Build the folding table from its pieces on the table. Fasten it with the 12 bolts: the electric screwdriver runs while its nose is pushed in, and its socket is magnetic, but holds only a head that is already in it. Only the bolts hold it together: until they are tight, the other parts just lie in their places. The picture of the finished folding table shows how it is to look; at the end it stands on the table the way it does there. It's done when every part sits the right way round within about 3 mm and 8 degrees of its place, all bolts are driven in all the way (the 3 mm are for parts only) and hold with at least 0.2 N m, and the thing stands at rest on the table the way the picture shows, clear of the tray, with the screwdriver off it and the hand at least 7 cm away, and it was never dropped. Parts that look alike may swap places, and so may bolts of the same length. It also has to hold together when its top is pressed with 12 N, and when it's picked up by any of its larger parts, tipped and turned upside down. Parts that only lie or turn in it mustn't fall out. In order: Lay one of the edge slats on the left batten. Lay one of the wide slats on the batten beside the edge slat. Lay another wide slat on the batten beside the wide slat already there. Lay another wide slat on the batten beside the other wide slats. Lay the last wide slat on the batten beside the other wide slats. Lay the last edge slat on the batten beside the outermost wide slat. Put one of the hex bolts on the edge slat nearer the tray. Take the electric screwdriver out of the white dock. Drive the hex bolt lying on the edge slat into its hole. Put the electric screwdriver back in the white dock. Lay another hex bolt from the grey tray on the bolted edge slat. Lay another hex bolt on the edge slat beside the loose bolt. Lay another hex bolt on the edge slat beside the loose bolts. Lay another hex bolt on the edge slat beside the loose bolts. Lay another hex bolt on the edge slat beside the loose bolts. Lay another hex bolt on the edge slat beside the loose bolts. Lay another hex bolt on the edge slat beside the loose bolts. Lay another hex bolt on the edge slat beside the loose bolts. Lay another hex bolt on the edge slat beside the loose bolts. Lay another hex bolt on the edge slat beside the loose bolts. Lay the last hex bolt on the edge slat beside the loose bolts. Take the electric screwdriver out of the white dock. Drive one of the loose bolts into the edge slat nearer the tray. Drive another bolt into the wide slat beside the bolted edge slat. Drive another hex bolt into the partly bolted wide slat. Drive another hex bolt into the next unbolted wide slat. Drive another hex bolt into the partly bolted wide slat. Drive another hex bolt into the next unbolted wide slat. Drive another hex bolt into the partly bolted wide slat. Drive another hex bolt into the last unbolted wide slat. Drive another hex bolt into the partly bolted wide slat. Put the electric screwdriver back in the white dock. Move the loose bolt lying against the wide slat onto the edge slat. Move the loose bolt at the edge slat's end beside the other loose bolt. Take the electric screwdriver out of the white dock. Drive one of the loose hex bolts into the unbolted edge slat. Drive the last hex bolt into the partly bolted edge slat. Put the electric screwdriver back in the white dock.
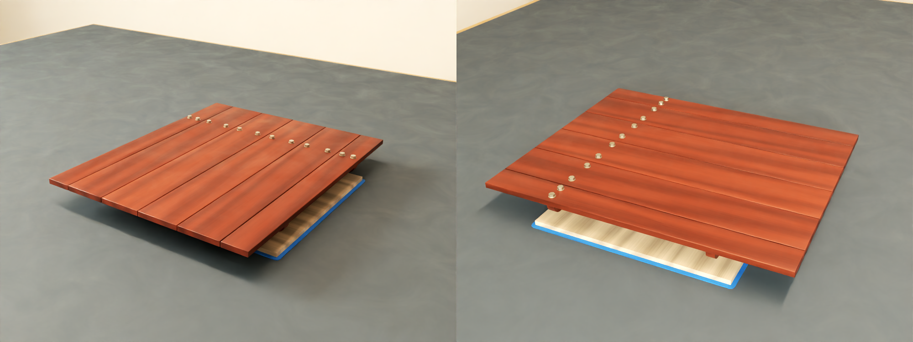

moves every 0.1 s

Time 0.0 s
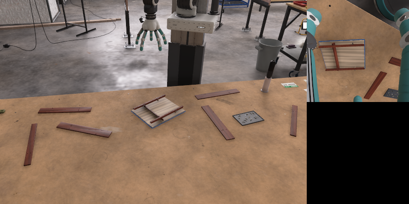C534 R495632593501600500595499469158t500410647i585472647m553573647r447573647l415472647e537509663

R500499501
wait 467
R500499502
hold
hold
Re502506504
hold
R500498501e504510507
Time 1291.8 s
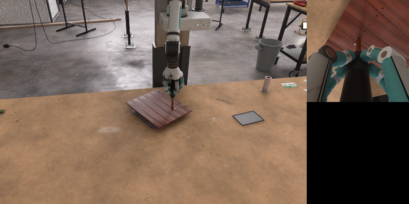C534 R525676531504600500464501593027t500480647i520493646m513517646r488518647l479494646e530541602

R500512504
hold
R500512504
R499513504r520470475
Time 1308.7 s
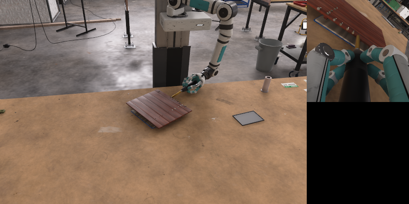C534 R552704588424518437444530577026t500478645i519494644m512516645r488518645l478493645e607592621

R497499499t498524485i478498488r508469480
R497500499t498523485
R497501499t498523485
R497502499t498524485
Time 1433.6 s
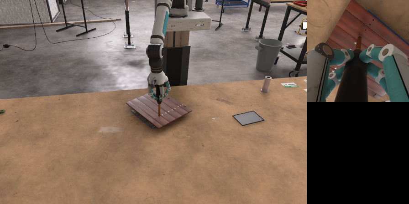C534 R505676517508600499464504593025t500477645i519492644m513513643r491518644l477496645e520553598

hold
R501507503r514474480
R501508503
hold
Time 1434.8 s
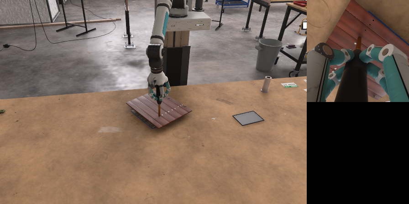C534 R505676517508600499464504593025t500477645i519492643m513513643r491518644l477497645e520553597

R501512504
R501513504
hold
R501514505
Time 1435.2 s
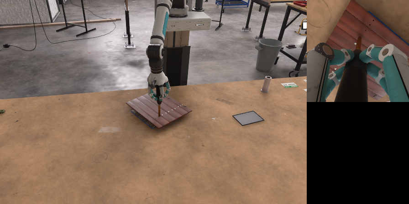C534 R505676517508600499464504593025t500477645i519492643m513513643r491518644l477497645e520554597

hold
R501515505
hold
hold
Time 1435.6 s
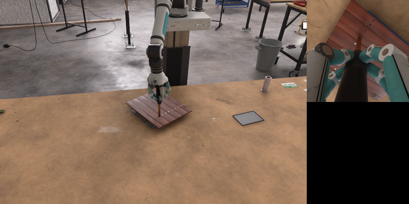C534 R506677517508600498464504593025t500477645i519492643m513513643r491518644l477497645e520554597

hold
hold
hold
R501514504
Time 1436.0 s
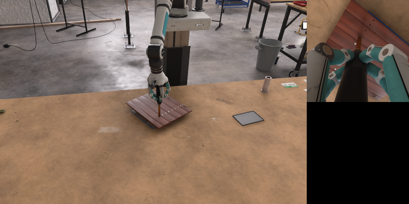C534 R506677517508600498464504593025t500477645i519492643m513513643r491518644l477497645e520554597

hold
hold
hold
hold
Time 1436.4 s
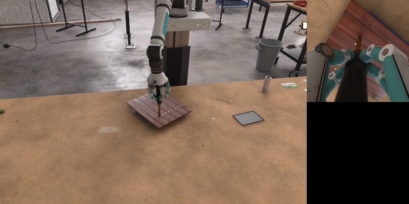C534 R506677517508600499464504593025t500477645i519492643m513513643r491518644l477497645e520554597

hold
hold
hold
hold
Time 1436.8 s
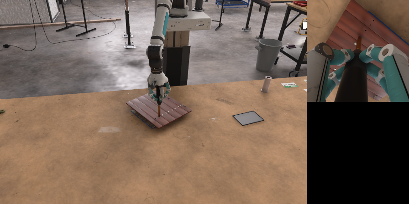C534 R506677517507600499464504593025t500477645i519492643m513513643r491518644l477497645e520554597

hold
hold
Rt500522487l531499481
Rr507474483l530496482
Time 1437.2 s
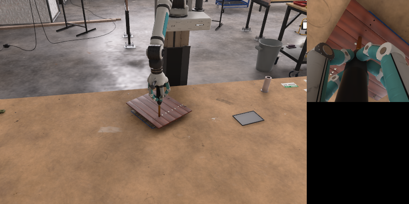C534 R506677517508600499463504593025t500477645i517487643m517509642r497519642l477503644e520554597

hold
Rr508474483
hold
hold
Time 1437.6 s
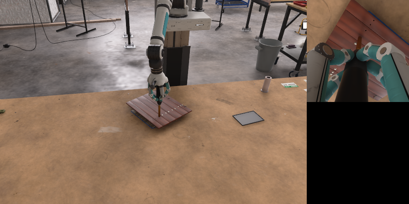C534 R506677517508600499464504593025t500477645i517487643m517509643r497519643l477503644e520554597

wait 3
R500513504t500517491i481510488m483487488r507480488l524499487
Rt500506498i493504497m494495497r502493497l509500497
Rt500499500i500500501m500500501r500500501l501500500
Ri501500500m500501500r499500500l500499500
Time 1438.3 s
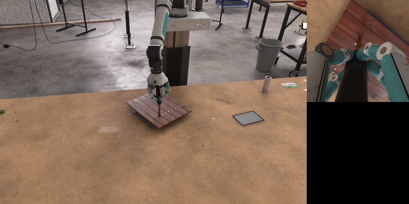C534 R505677517508600499464504593027t500476646i518486644m517510643r496521643l476503644e520554597

Rl500499500
Rt500500499i501500499m500501499r500500499l500499499
Rt500498500i503500500m501503500r498502500l498499500
Rt500497500i503500500m502503500r498502500l498498500
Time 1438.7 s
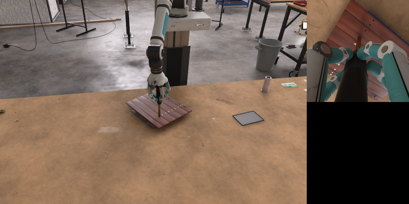C534 R505677517508600499464504593030t500474646i519486643m518511643r495522643l474502644e520554597

Rt500497500r498502500l498498500
Rt500499500m501501500r499501500l499499500
Rm500502501r498501501l500499500
R501509505t500499500i504502502m500506502r494501502l499495501
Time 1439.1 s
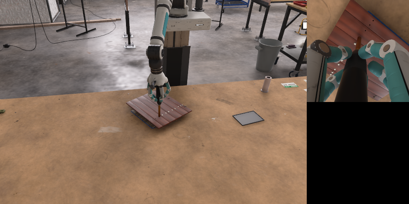C534 R505677517507600499464504593035t500472646i522486643m519514643r493524644l473500644e520554597

R501504505t500499501i506504503m499508503r492501503l499493502
R501498504t500498501m499508503r492501503l499493502
R502493502t500500501i503503502m498504502r495499502l500495502
R502493499502500501500t500504500i498503501m496500501r500496501l504498501
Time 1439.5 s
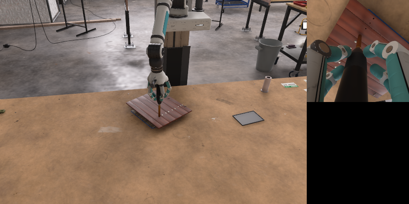C534 R506675518508600500464503593042t500470647i527490647m518522647r484524647l472492647e520552598

R503496495504500503500t500504499i496502499m496497499r502495499l505500499
R502499495t500512495i484506493m490487493r510486493l516504493
R501502498t500519491i475508485m484479485r515478485l525508485
R499503501t500517491i476508486m486480486r514480485l523508486
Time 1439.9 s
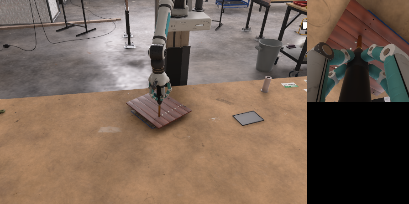C534 R506675516505600503464499593027t500477645i521493645m513517644r487517645l479493644e521555596

R499504502500500500500t500510495i485505492m491488492r509487492l515505492
Rt500509496i487505493m492489493r508489493l513504493
Rt500508496
Rt500511495i483507491m489487491r509485491l517504491
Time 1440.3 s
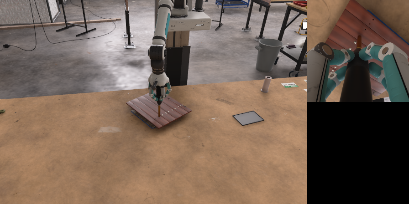C534 R506676516505600503463499593028t500477645i519488644m516515644r491520644l478498644e521555596

Rt500519489i475515482m478481483r511475483l527502484
Rt500521488i475516481m478480481r512473481l530501482
Ri475516481m478480481l530502481
R500501501m479480482
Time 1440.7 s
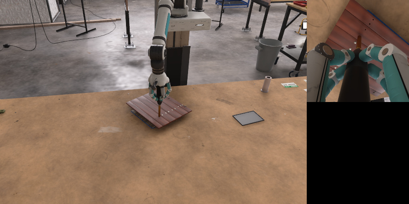C534 R506676516505600503464499593027t500478645i519491644m513516644r487518644l478494644e521555596

R500496501i475515482m480480482r516474480l531504480
R500491501
R500486501i476514482m482479482l532506479
R500479501
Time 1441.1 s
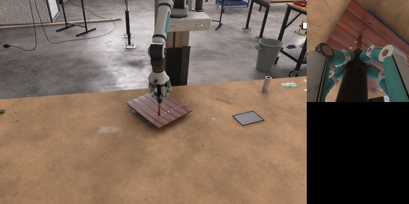C534 R506672515505600503464499593027t500478645i519493644m511517644r486517645l478492645e521554597

R500476502r518474479l532507479
R500479501
R499486500i477513483
hold
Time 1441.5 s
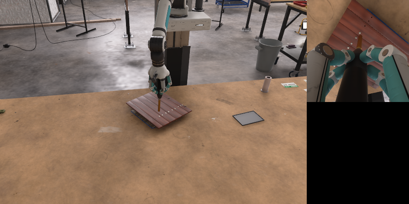C534 R506666516505600503464499593027t500478645i519493644m510517644r486517645l478492645e522549599

Rm484478483
hold
Rl532508478
Rt499520487
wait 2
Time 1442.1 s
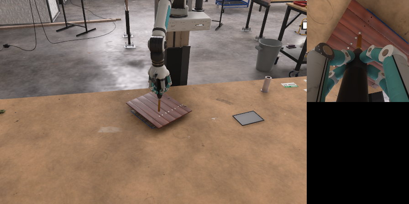C534 R506666516505600503464499593027t500478644i519493644m511517644r486517645l478493645e522549599

Rt499520488i477512483r519474478l532508478
Rt499520488
R502498503499496501500t499520488
R505498505498489501500t499520488
